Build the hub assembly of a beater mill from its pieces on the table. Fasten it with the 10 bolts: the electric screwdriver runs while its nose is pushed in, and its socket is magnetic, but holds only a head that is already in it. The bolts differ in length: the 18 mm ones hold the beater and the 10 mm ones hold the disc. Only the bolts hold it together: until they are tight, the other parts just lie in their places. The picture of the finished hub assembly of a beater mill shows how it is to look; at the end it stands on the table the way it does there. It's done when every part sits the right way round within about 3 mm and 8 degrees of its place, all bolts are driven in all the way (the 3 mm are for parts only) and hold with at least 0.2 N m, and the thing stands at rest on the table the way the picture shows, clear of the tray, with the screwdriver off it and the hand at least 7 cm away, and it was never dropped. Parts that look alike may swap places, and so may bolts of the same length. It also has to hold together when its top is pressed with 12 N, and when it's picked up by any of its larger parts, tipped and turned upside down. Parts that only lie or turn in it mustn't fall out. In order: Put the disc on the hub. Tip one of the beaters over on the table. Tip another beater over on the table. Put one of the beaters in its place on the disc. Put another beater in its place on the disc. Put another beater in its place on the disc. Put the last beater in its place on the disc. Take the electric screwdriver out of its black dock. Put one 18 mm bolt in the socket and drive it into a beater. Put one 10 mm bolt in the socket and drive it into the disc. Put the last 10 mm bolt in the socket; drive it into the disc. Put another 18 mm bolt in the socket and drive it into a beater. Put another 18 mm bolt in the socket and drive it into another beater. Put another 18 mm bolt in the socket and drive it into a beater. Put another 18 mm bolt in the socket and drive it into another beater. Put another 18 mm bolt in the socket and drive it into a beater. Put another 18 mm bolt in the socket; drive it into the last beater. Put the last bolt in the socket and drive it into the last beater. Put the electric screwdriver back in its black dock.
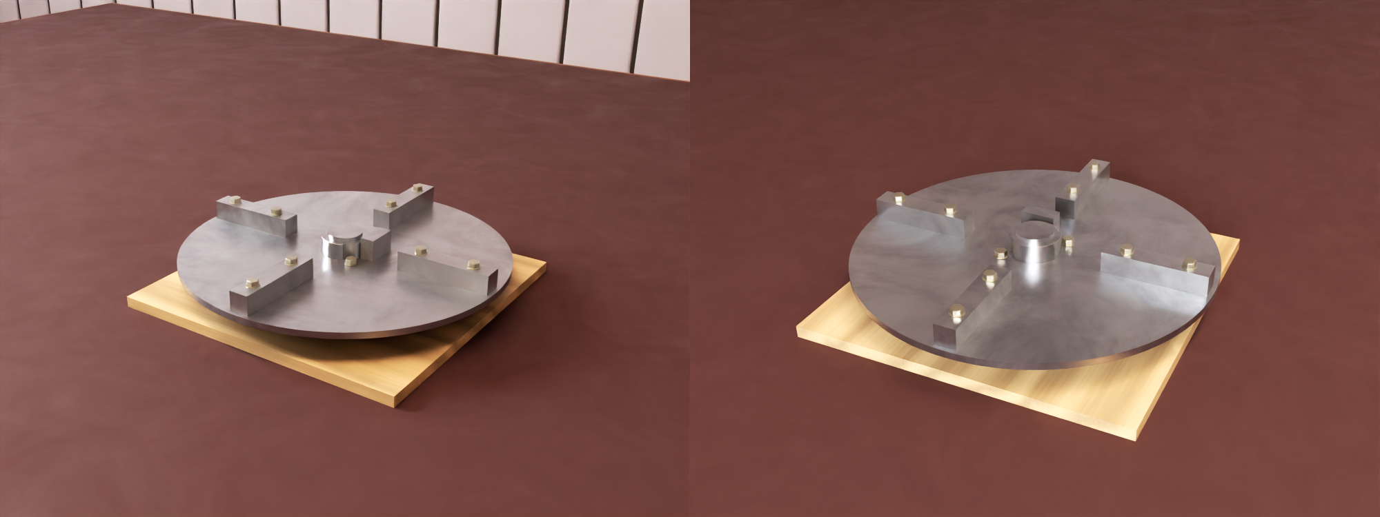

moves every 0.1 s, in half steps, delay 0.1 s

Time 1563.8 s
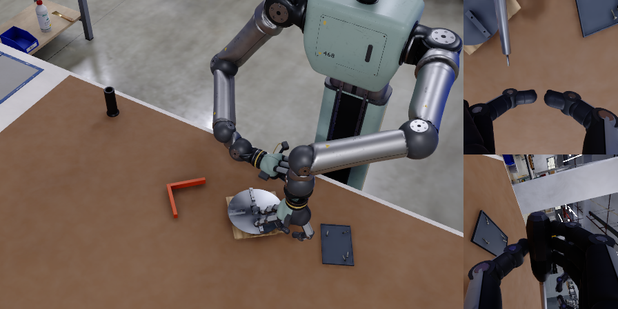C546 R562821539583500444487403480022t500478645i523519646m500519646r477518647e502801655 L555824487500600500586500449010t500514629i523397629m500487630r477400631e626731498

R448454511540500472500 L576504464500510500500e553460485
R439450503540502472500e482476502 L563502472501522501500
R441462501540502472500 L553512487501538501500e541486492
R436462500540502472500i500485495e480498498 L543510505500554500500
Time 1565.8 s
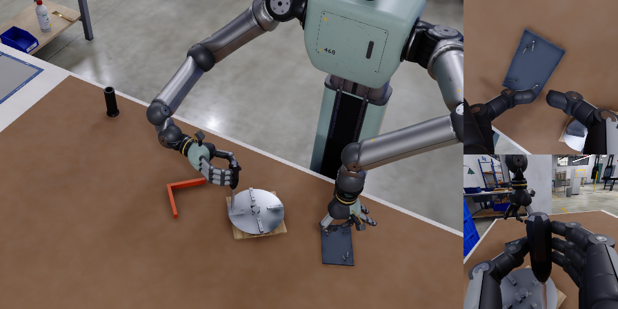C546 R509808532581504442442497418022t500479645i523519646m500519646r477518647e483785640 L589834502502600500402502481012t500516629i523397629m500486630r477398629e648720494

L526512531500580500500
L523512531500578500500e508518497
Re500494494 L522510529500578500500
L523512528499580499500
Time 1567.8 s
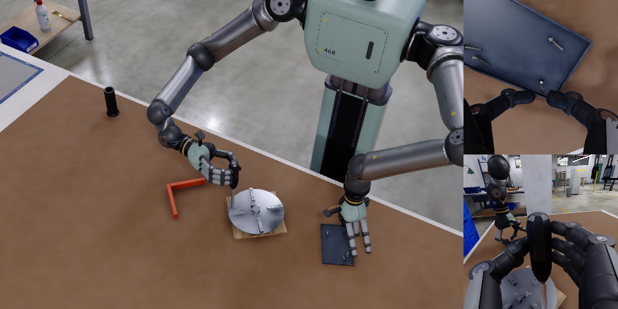C546 R509807532581504442442497418022t500479645i523519646m500519646r477518647e483785641 L600857518502600497471504596012t500516629i523397629m500486630r477398629e650737494

Rt500527487
hold
hold
hold
hold
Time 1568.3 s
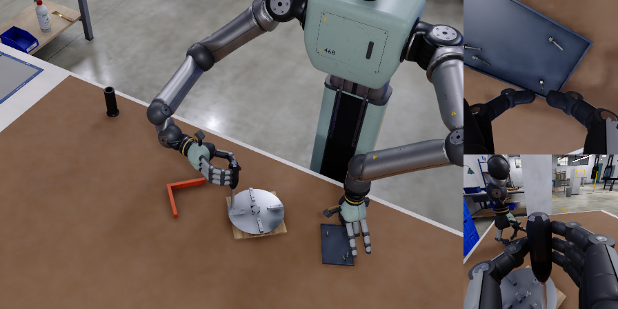C546 R509807532581504442442497418022t500479645i523519646m500519646r477519647e483785641 L600857518502600497471504596012t500516629i523397629m500486630r477398629e650737494

Rt500527488m500487496
hold
hold
hold
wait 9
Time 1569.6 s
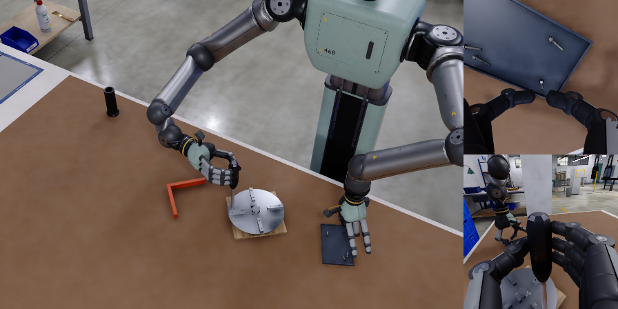C546 R509807532581504442442497418022t500479645i523519646m500519646r477519647e483785641 L600857518502600497471504596012t500516629i523397629m500486630r477398629e650737494

hold
hold
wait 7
R503498503
R503502506
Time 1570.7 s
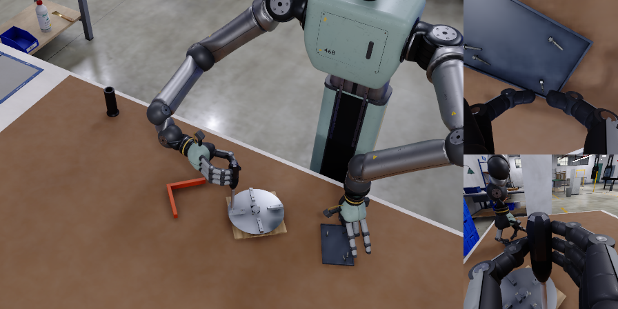C546 R509807532581504442442497418022t500479645i523519646m500519646r477519647e483785641 L600857518502600497471504596012t500516629i523397629m500486630r477398629e650737494

R504506507
R503508506
R503508503
R503508500
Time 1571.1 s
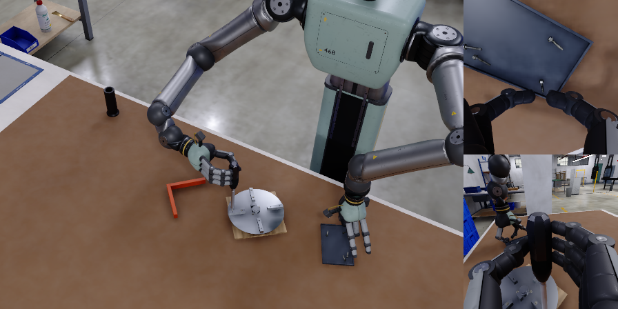C546 R509809533581504442442497418022t500479645i523519646m500519646r477519647e483785641 L600857518502600497471504596012t500516629i523397629m500486630r477398629e650737494

R503508500
R501506501
R501506501
R504508501
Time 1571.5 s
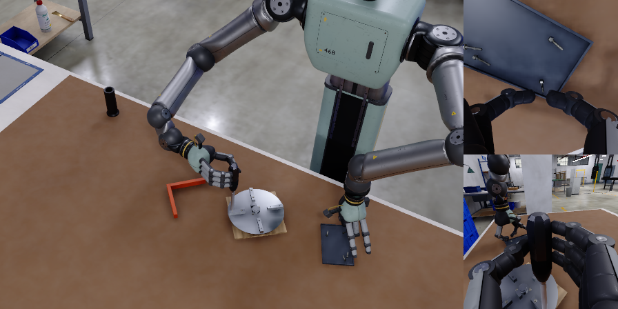C546 R509811533581504442442497418022t500479645i523519646m500519646r477519647e483785640 L600857518502600497471504596012t500516629i523397629m500486630r477398629e650737494

R504508501
R503506503
R503508503
hold
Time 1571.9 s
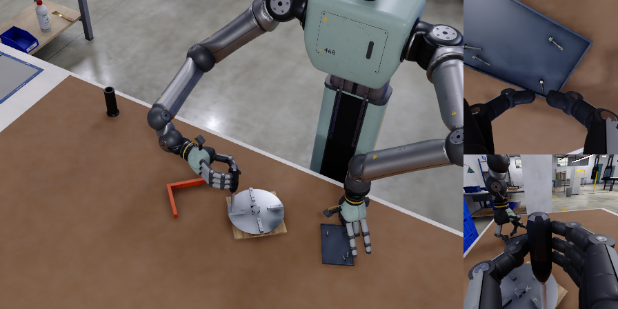C546 R509813533581503442442497418022t500479645i523520646m500519646r477519647e483785639 L601857518502600497471504596012t500516629i523397629m500486630r477398629e650737494

R501506501
R501506501
hold
R503506503
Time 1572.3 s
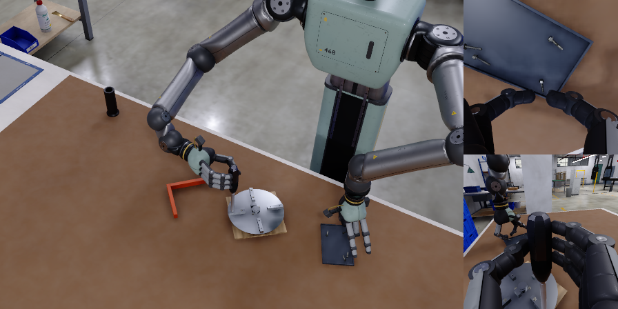C546 R509813532581503442442497418022t500479645i523520646m500519646r477519647e483785639 L600857518502600497471504596012t500516629i523397629m500486630r477398629e650737494

hold
R503506503
hold
R503506503
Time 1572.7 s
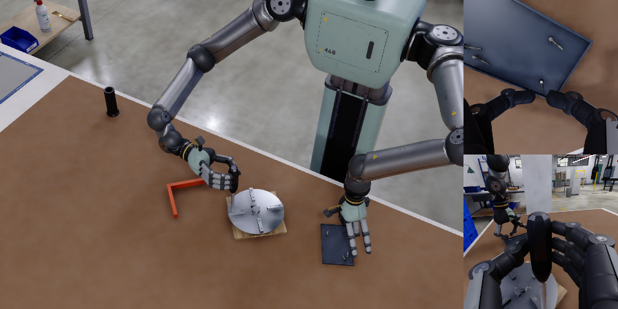C546 R509814533581503442442497418022t500479645i523520646m500519646r477519647e483785639 L601857518502600497471504596012t500516629i523397629m500486630r477398629e650737494

R503508503
hold
hold
hold
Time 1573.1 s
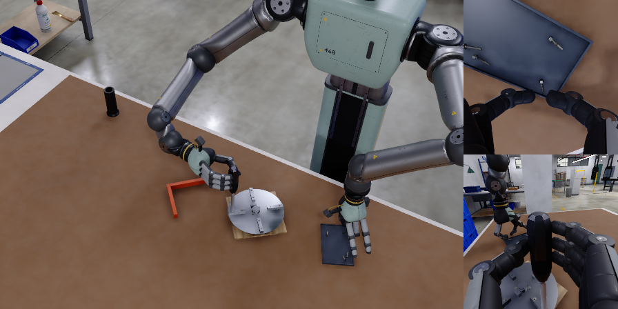C546 R509814533581503442442497418022t500479645i523520646m500519646r477519647e483785639 L601857518502600497471504596012t500516629i523397629m500486630r477398629e650737494

hold
hold
R503506503m500486495
hold
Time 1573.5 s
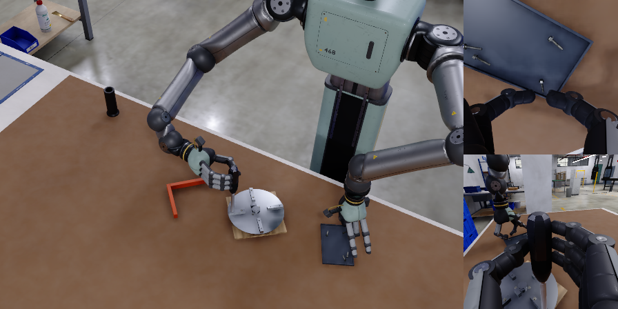C546 R509814533581503442442497418022t500479645i523520646m500519646r477519647e483785639 L600857518502600497471504596012t500516629i523397629m500486630r477398629e650737494

hold
hold
hold
Re511512488
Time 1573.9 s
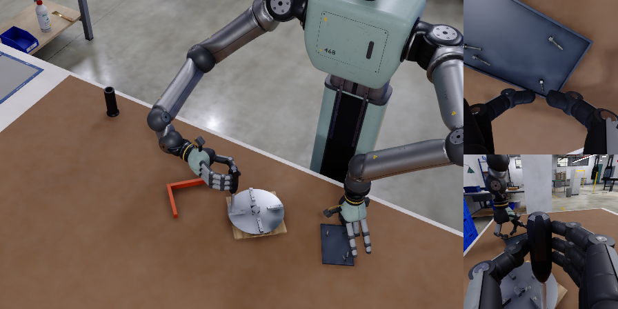C546 R509814533581503442442497418022t500479645i523520646m500519646r477519647e483785639 L601857518502600497471504596012t500516629i523397629m500486630r477398629e650737494

R503506503
hold
R503506503
R503508503
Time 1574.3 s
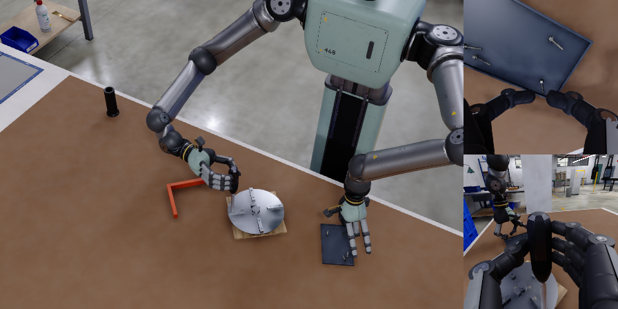C546 R509814532581503442442497418022t500479645i523520646m500519646r477519647e485787638 L601857518501600497471504596012t500516629i523397629m500486630r477398629e650737494

hold
hold
hold
hold
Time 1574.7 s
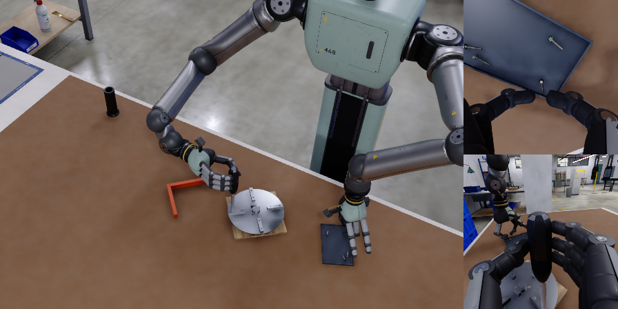C546 R509815532581503442442497418022t500479645i523520646m500519646r477519647e485787637 L601857518502600497471504596012t500516629i523397629m500486630r477398629e650737494

R503506503
R503508503
hold
hold
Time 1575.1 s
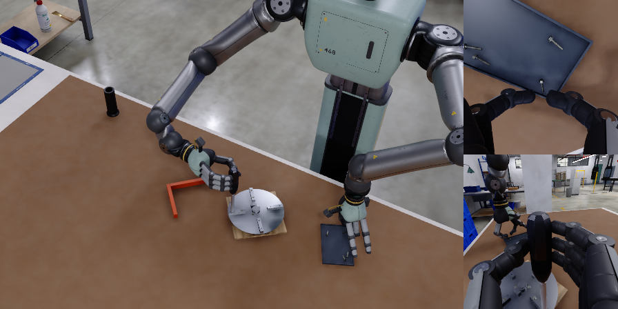C546 R509815532581503442442497418022t500479645i523520646m500519646r477519647e485787637 L601857518502600497471504596012t500516629i523397629m500486630r477398629e650737494

hold
hold
L501500501t500497500m500503500
R503506503 L501504501t500498499m500502499r500501501
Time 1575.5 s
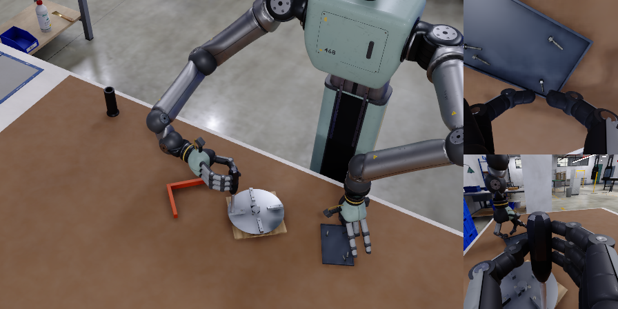C546 R509815532581503442442497418022t500479645i523520646m500519646r477519647e485787637 L601857518502600497471504596012t500516629i523397629m500486630r477398629e650737494

R503508503 L501510501500498500500i500502502r500502502
L503516503500496500500t500498499i500503503m500501499
L503518503500496500500t500499500r500503503
L501516501i500503502r500504503
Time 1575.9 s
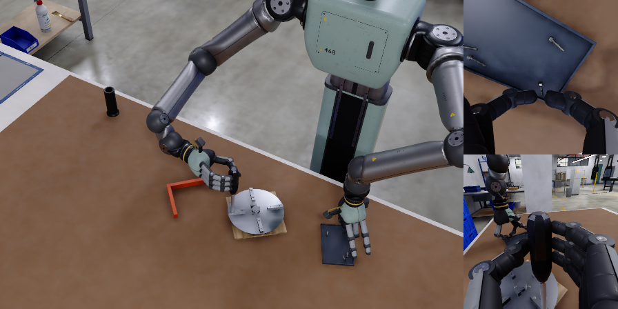C546 R509815532581503442442497418022t500479645i523520646m500519646r477519647e485787637 L601860518502600497469504595008t500513628i523399631m500488630r477399630e649738494

L501512501r500505504
L501508501i500501501m500501500
R503508503 L501506501i500503502
Rr500485494 Li500504503
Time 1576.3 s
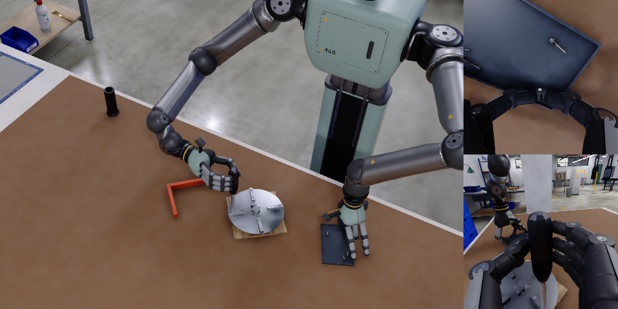C546 R509815533582503443443497418023t500481644i523521647m500521647r477520648e485787637 L601862518502600497469504595006t500513628i523401632m500489629r477404634e649741494

Rt500524490i500482493m500483493r500482493 Lt500499500i500503502r500501501
Rm500484494r500483494 Li500504503
Rr500484495 L501502501
Rt500526488i500484494m500486495 Le513516501
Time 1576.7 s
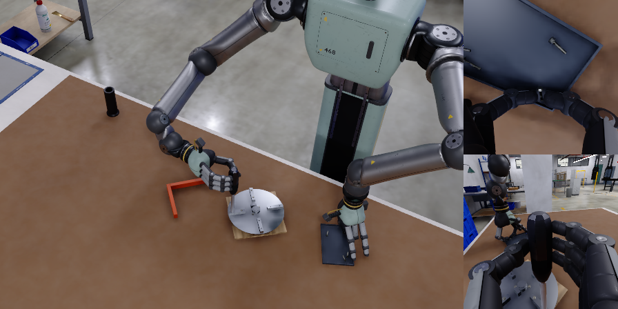C546 R509815532582503442442496418022t500479645i523520646m500519646r477519647e485787637 L601863518502600496468504595005t500512628i523402633m500489629r477405635e649741494

Lt500499500m500502500
R503508503 Lt500499500i500506505m500503499r500504502
L501500501r500505503
Lt500498500m500503499r500506504
Li500506505r500504503
